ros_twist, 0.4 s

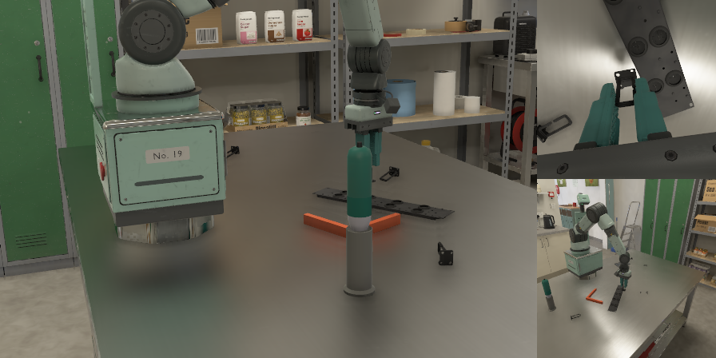R 452 27 80, 0 0 -100, -96 -29 0, 20. Camera -204 -1332 449, 29 92 -26, 95 -31 -3

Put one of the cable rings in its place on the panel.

twist: {linear: {x: -0.029, y: -0.151, z: -0.008}, angular: {x: -0.01, y: 0.00, z: 0.51}}
gripper: {position: 0.000}
